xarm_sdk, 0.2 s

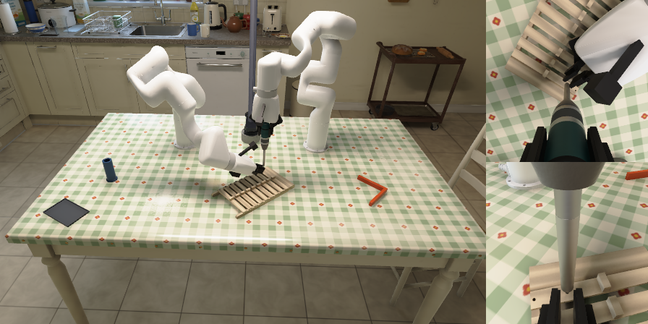R 349 37 62, -41 77 -50, 88 47 0, 11. L 337 60 245, 0 0 -100, -27 -96 0, 34. Camera 1507 12 891, -82 -3 -57, -4 100 1
right.set_servo_cartesian([348.6, 37.0, 62.4, 179.8, -60.1, 118.2])
right.set_gripper_position(105)
left.set_servo_cartesian([337.4, 59.8, 245.3, -179.8, -0.2, -15.8])
left.set_gripper_position(327)

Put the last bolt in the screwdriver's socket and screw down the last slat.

right.set_servo_cartesian([348.0, 37.0, 54.4, 179.9, -60.1, 118.2])
left.set_servo_cartesian([335.4, 60.3, 249.5, -179.8, -0.2, -15.8])
left.set_gripper_position(3)
